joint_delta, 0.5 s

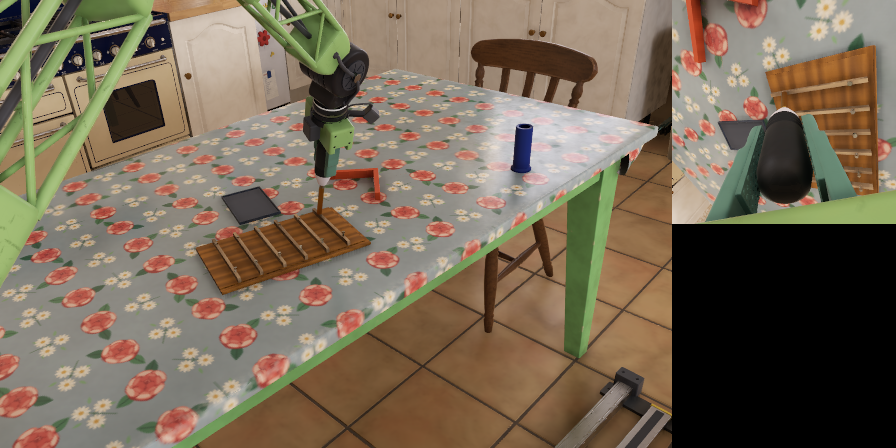R joints 11 50 80 27 38 19, 1051 -127 145, 28 23 -93, -70 -61 -36, 36. Torso joints 609. Base. Camera 28 -458 633, 83 26 -50, 25 -96 -7

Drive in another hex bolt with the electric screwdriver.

R490488470361575620464 B500500500
